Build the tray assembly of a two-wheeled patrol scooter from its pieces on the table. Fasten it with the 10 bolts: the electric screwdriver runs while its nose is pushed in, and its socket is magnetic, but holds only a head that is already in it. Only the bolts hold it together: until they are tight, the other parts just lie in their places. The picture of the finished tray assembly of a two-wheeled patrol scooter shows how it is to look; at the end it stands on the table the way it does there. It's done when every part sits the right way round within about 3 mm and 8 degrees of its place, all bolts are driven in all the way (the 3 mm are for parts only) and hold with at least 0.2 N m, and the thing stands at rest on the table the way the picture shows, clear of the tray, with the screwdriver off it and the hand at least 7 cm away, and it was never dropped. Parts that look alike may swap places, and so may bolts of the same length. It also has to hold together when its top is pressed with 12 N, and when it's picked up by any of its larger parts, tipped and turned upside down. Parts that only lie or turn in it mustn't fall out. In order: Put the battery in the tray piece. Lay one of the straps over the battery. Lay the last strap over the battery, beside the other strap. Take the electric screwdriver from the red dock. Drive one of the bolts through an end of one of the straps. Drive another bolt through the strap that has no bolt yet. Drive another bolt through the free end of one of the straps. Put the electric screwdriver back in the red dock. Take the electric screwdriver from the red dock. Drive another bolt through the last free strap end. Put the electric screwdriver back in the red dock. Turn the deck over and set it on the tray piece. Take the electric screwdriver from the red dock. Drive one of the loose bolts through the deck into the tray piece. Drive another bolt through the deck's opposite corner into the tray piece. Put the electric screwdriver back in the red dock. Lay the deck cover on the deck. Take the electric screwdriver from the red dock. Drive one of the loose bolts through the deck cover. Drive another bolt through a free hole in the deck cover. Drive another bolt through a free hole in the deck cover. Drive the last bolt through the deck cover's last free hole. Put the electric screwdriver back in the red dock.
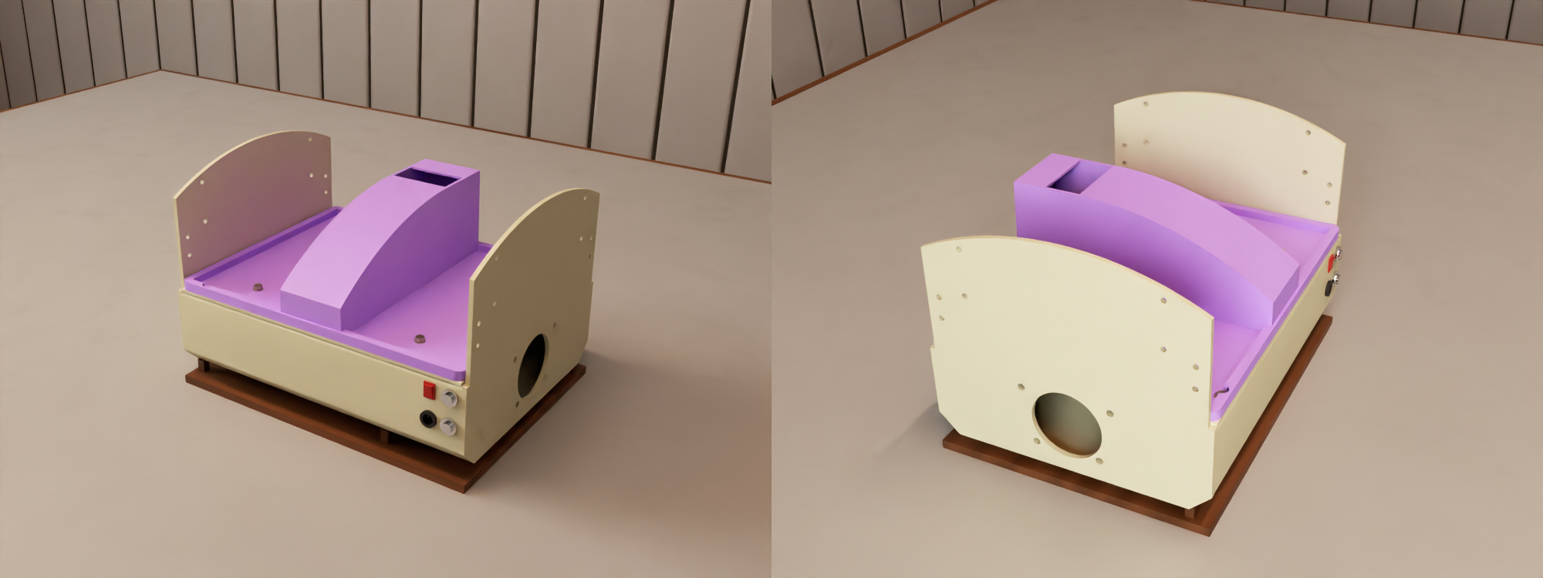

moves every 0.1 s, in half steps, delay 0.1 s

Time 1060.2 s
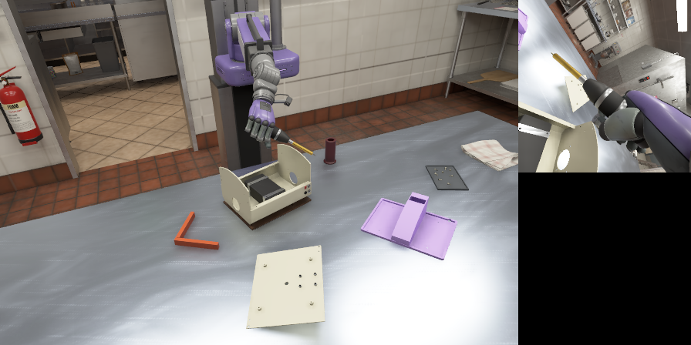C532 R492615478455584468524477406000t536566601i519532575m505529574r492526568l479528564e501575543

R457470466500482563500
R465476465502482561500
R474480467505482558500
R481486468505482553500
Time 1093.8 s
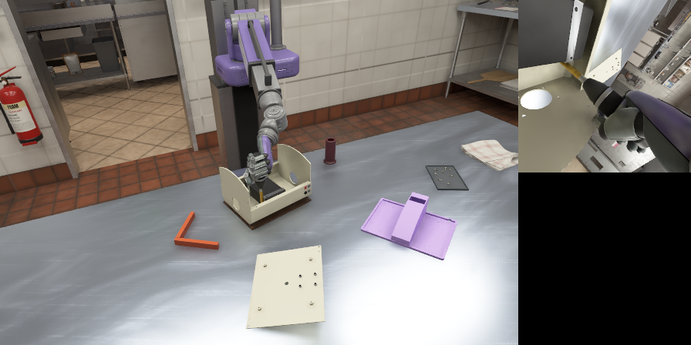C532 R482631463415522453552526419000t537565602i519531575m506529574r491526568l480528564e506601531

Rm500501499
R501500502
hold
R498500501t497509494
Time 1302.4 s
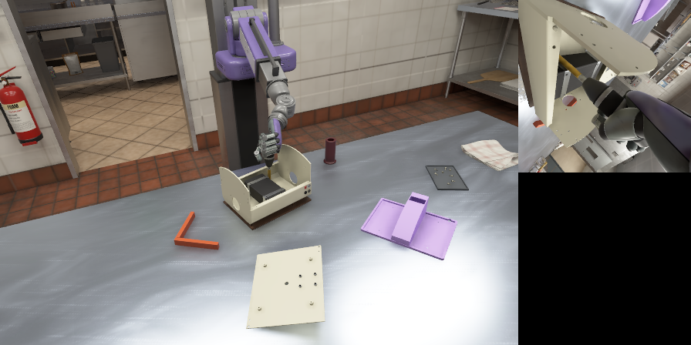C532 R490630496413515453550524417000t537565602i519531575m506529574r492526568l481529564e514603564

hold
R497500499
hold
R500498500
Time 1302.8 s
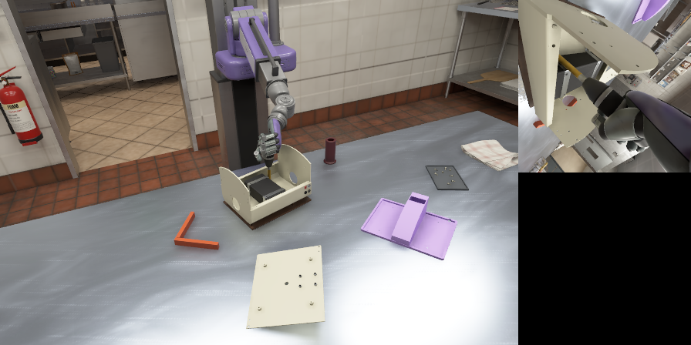C532 R490630495413516453550524417000t537565602i519531575m505529574r492526568l481529564e513603564

hold
R502498499
Rt497510494
R501498502m501500499
hold
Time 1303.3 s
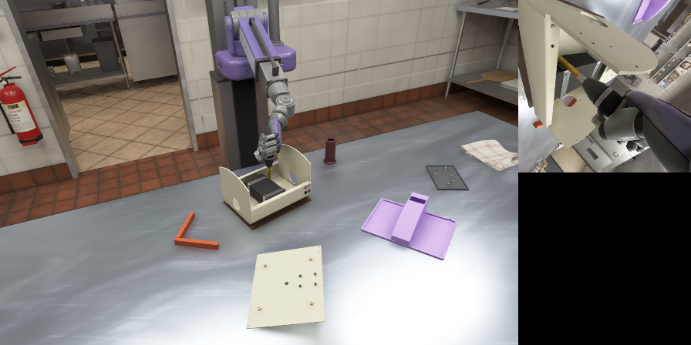C532 R490630495413515452550525417000t537565602i519531575m506529574r492526568l481529564e514603563

R499500504
hold
R499498503
Rm500499499l504502500
hold
Rt496510494
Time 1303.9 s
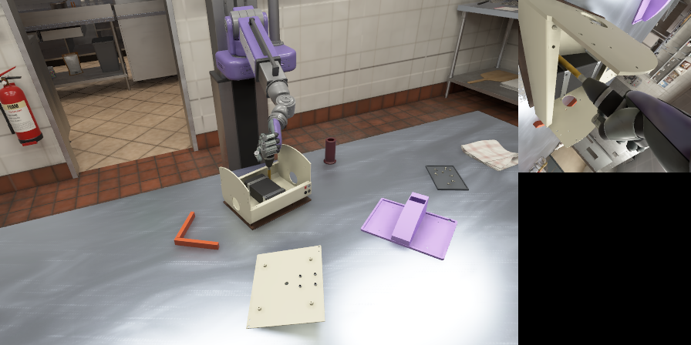C532 R490630496413515453550525417000t537565602i519531575m505529574r491526568l480529564e514603564

R498498501
hold
Ri501499477
hold
Rm499500498
Rr498502484
hold
Rl503501499
Rl501500499
Rl501500500
Rm501501499r499503484l501500500
Rl501500500
Rt497510494r500503484
Rm500500499l502500500
Rl503500500
R498500501
R498502501
hold
R498504501l501501499
Rt498510493
R498504501
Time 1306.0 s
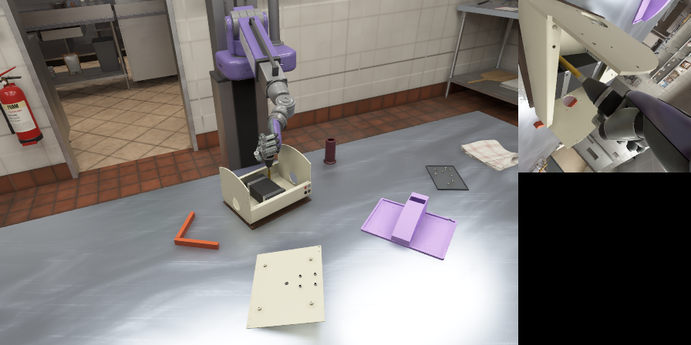C532 R490631495413516453550524417000t537565602i519531575m506529574r491526568l480529564e513603564

Rr500503484l502500500
Ri500499477
Rl503500500
hold
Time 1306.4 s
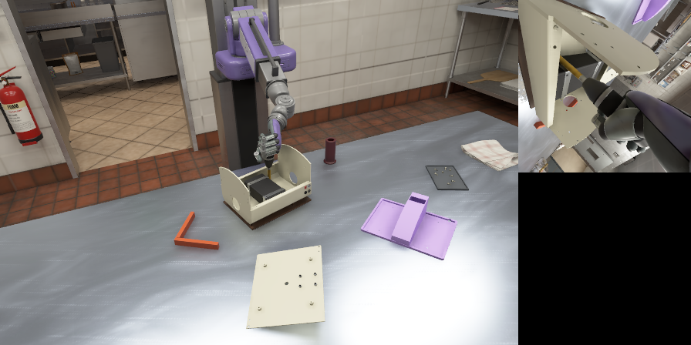C532 R490631495413516453550524417000t537565602i519531575m506529574r492526568l481528565e513603563

Rm500499499
hold
Rt497510494l503501499
hold
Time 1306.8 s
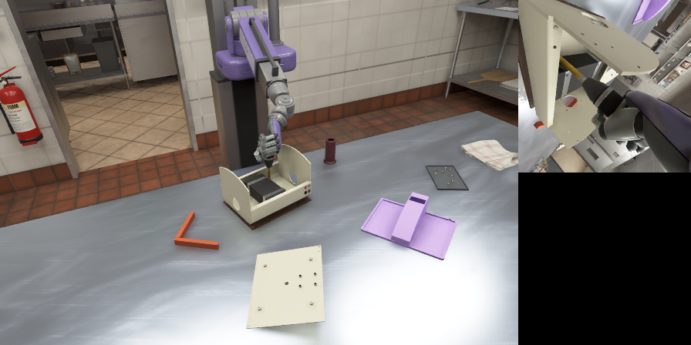C532 R490631495413516453550524417000t537565602i519531575m506528574r492526568l481528565e513603563

Rm500500499
R498502501
hold
R498504501
Rl503501499
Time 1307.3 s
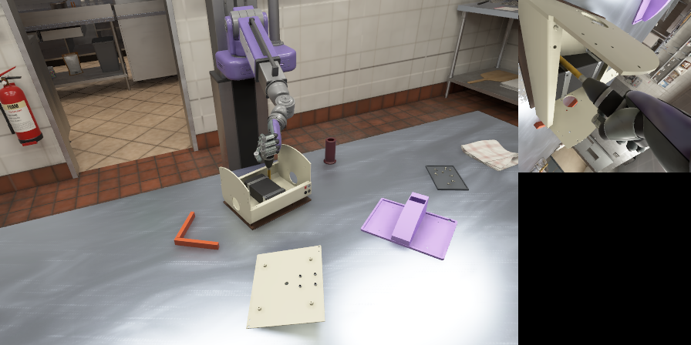C532 R490631495413516453550524417000t537565602i519531575m505528574r492526568l481528564e513603563

hold
Rm500501499
hold
hold
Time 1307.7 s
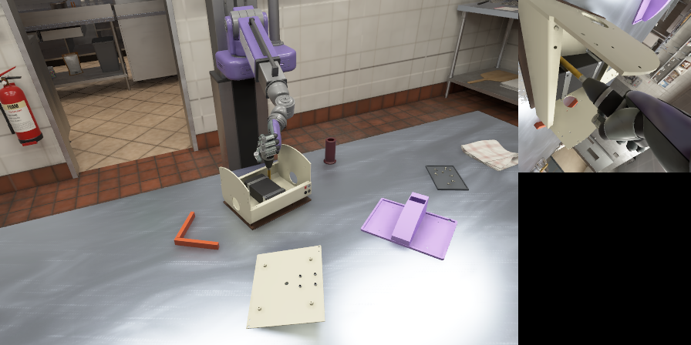C532 R490631495413516453550524417000t537565602i519531575m505529574r492526568l481528564e513604563

R498504501t496510494
Rl504502499
hold
Rm500500499l503501499
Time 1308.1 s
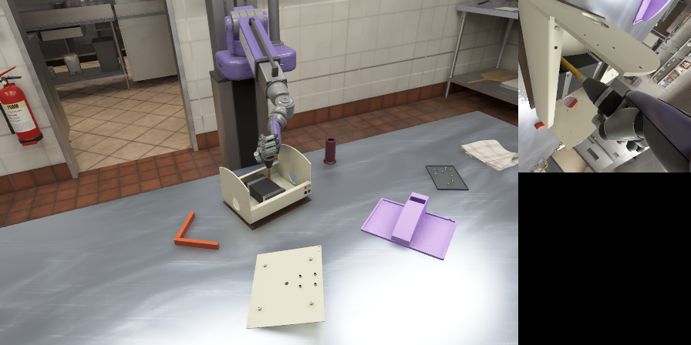C532 R490631495414516453550524417000t536565602i519531575m505529574r492526568l481529564e513604563

Rl504501499
Ri501499477r500503485l503501499
R498504501
Rl504501499
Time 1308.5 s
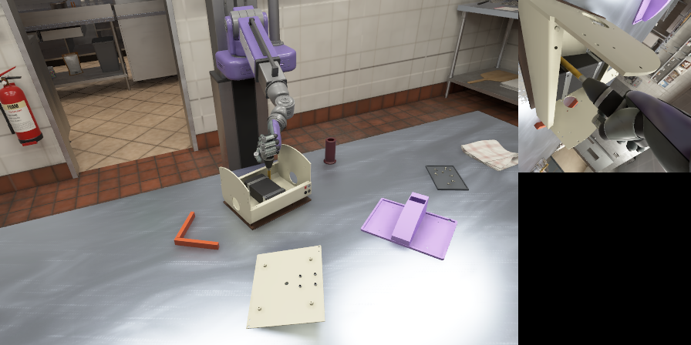C532 R490631495414516453550524417000t536565602i519531575m505529574r492526569l481529565e513604563

hold
hold
Rm500499499
Rt497510494
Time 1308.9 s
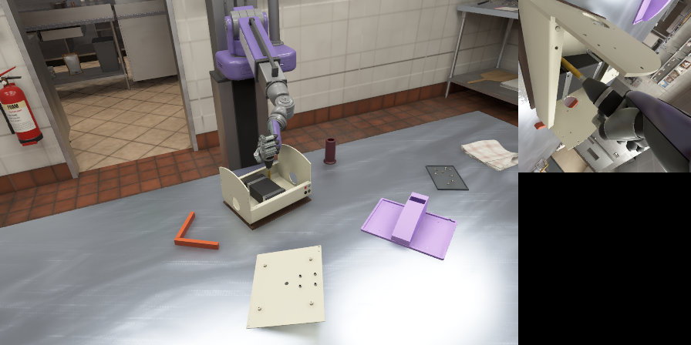C532 R490631495414516453550524417000t536565602i519531575m505529574r492526569l481529565e513604563

hold
hold
hold
Rt498510493r499503484
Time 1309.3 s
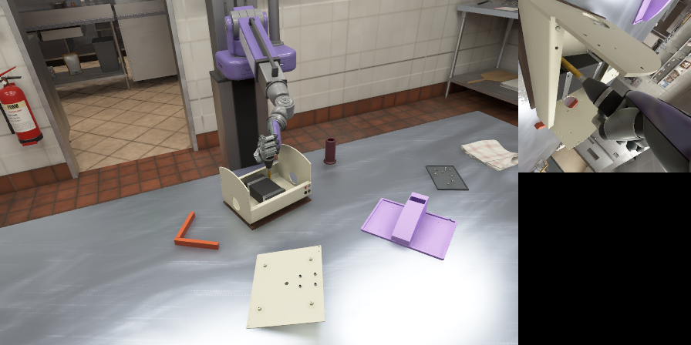C532 R490631495414516453550524417000t536565603i519531575m505528574r492526569l481529565e513604563

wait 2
Rm501500499
Rl504502499
R500504500
Rl503501499
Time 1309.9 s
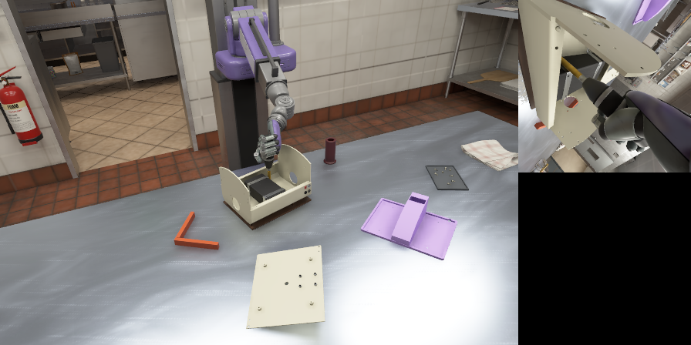C532 R490632495413516453550524417000t537565602i519531575m506528574r492526569l481529565e513604563

Rm500501499l504501499
Rl503501499
hold
R499504503m499500499l504501499
